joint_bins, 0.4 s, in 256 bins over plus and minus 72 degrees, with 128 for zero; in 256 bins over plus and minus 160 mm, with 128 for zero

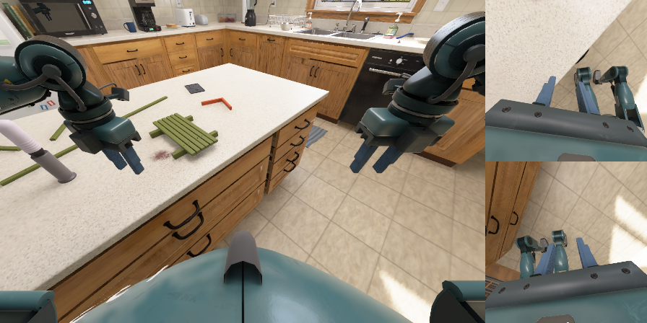R joints 112 67 -91 125 -71 101 59, 345 -264 176, 0 1 -100, 0 -100 -1, 40. L joints 100 65 -83 121 -78 102 40, 369 264 151, 0 0 -100, -30 -95 0, 40. Torso joints 253. Base. Head 0 45. Camera 110 0 423, 71 0 -71, 0 -100 0

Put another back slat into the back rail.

128 128 128 128 128 128 128 92 128 128 128 128 128 128 128 93 128 122 160 119 128 128
